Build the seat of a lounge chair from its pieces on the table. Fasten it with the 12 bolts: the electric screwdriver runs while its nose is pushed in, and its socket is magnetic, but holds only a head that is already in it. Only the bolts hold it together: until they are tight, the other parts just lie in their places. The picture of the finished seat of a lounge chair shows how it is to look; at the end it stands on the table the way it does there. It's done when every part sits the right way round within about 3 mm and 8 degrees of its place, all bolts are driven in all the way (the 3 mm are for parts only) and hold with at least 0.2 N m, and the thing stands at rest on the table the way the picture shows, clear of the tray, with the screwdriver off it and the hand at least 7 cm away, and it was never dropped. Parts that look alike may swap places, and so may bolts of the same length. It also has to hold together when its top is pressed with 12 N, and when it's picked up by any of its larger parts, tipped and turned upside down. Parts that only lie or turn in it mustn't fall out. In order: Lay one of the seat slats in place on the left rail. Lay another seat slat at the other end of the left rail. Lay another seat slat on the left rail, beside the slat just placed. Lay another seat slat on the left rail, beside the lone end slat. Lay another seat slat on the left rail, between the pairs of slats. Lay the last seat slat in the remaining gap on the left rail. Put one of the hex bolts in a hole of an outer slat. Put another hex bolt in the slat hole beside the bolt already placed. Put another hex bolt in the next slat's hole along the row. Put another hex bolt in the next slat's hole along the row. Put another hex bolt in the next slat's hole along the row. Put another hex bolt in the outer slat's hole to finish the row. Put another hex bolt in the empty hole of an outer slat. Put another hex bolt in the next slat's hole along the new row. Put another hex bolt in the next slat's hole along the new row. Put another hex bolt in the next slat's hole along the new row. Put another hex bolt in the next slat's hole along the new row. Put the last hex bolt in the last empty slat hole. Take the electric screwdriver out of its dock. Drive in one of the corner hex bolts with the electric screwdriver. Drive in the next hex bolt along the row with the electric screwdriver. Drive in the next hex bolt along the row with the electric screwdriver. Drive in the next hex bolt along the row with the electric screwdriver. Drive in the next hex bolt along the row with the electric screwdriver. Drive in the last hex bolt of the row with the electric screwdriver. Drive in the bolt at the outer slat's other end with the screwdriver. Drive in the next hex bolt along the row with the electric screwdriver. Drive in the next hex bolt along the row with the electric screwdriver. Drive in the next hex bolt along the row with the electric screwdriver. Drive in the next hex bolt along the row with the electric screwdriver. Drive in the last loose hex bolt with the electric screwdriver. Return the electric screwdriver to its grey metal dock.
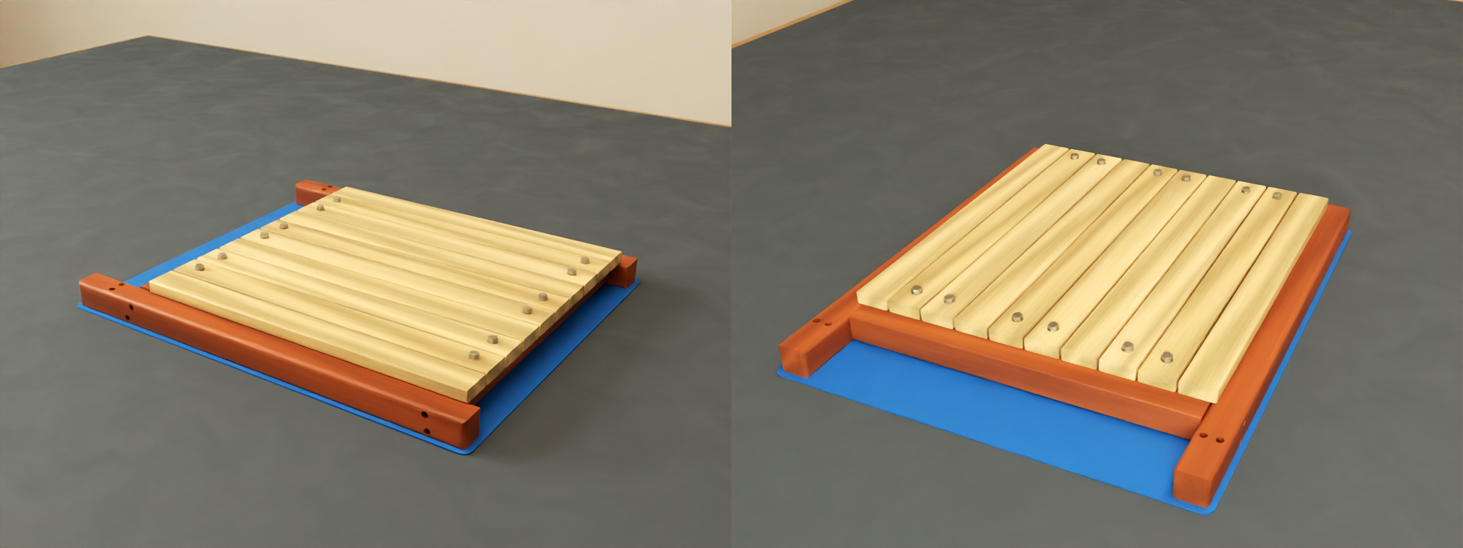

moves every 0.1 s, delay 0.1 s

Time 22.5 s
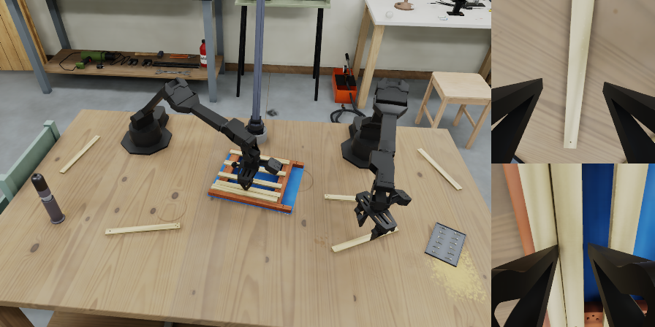C541 R497741492494600496524505597027 L593737438502600497470504595056

R513468494495500492500
R522475492493500490500
R533483488491500487492
R546486483489499482500
R555490481487499480494
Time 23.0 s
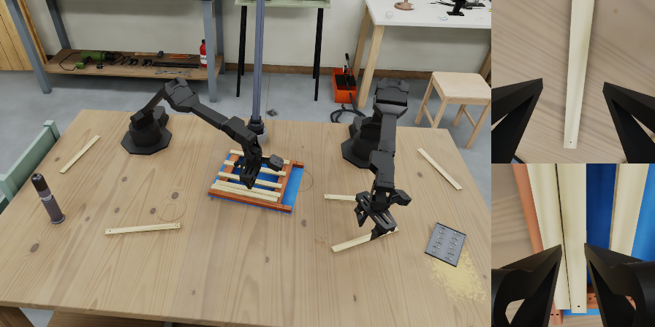C541 R504739488503599490525509596019 L593737438502600497470504595056

R560490479486498478500
R561487479485499477495
R560486480485498477500
R554487483487499479500
R544489487489499483500
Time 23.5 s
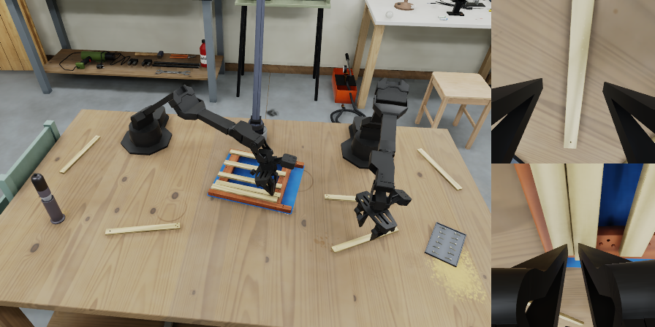C541 R523739481527593475527517595010 L593737438502600497470504595056

R529487491492499487500
R514478492494499490500
R504472494495499492500
R497473496
R495468496
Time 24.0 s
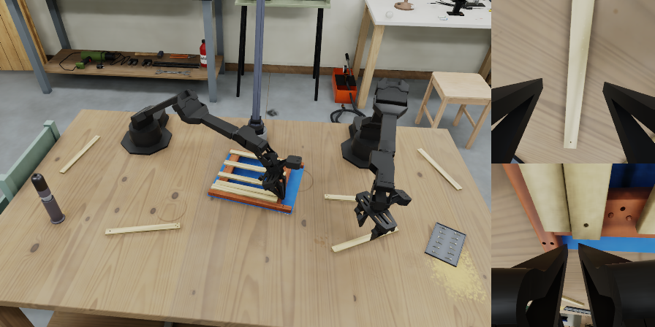C541 R530742479537588470527521594010 L593737438502600497470504595056

R495467496
R495470496
R497471497
R497471497
hold
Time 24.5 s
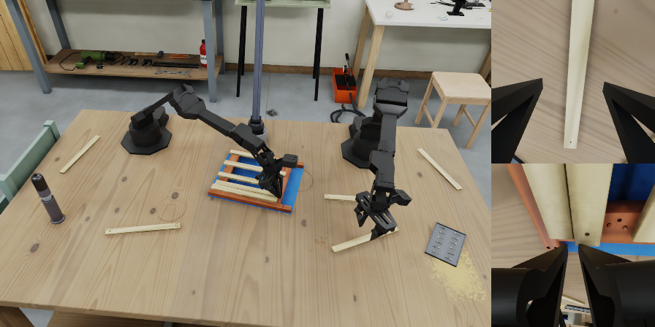C541 R528741480538587470528521594010 L593737438502600497470504595056

R499477496
R500487495498500497500
R502491496499500498500
R505491498
R507488498499500499520
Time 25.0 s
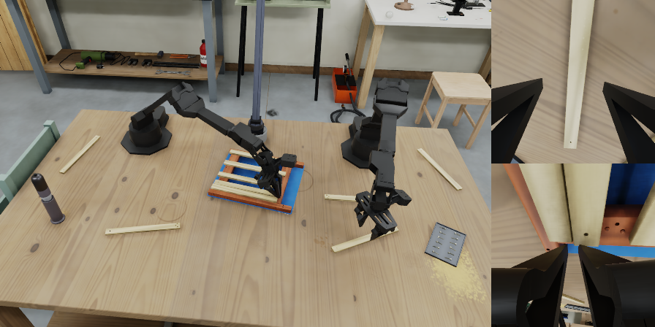C541 R527741480538587469527521594010 L593737438502600497470504595056

R508482498
R508470499498500497529
R509453499497500495500
R509446499496500494515
R508446499
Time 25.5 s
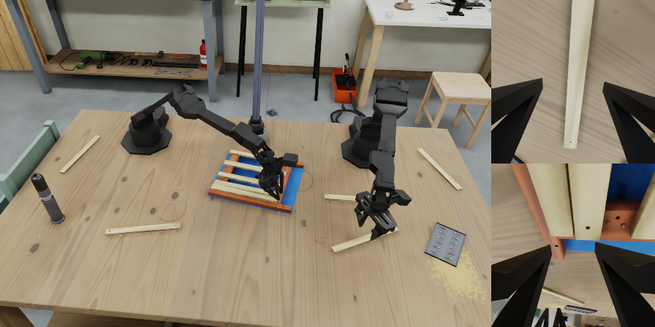C541 R528738480537588470527521594046 L593737438502600497470504595056

R508450499496500493500
hold
hold
hold
hold
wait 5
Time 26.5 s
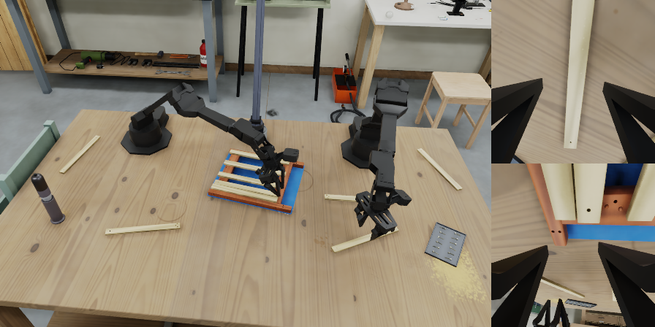C541 R528734480538587469528521594046 L593737438502600497470504595056

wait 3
R507467499497500494482
R508479499497500496500
R510494499498500497464
R512504499499500498500
R513512500500500498500
R509502499499500497500
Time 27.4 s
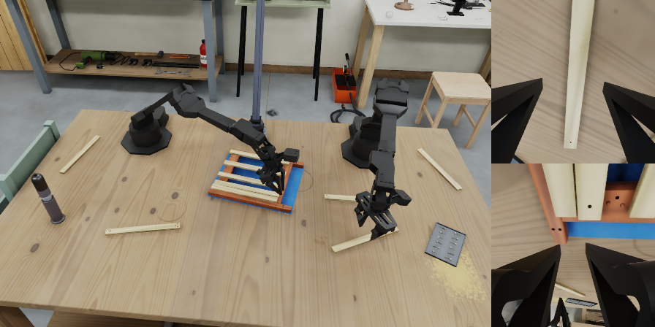C541 R529737479537588469528521594014 L593737438502600497470504595056

R503486497497500495500
R499479497
R495477498
R495470497497500495500
R495469496
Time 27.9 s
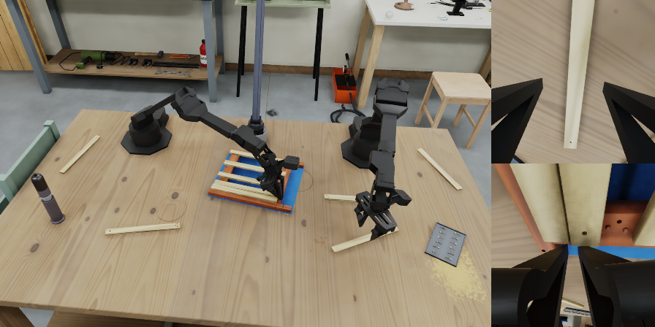C541 R528743480537588470527520594009 L593737438502600497470504595056

R496470495
R498471495
R500472495
R501474495
R503480496498500497500
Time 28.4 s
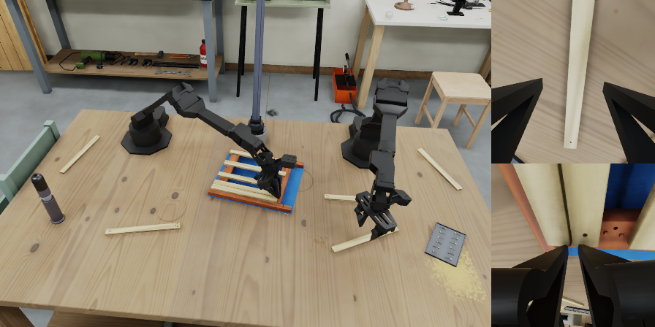C541 R527742481538587470527520594009 L593737438502600497470504595056

R506485498499500498521
R507483499
R509478498499500498527
R509466498498500496500
R510452498497500495513
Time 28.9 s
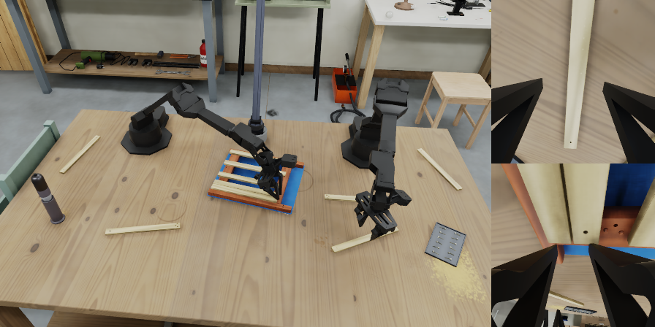C541 R527740480537588470528520594038 L593737438502600497470504595056

R509452498496500494500
R508455499
R507460499
hold
hold
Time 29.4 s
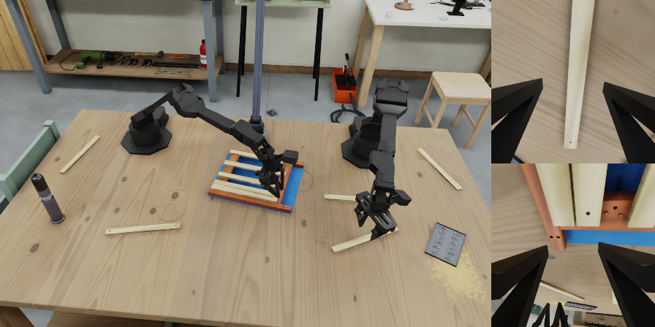C541 R528736480537588470528520594047 L593737438502600497470504595056

hold
hold
hold
hold
hold
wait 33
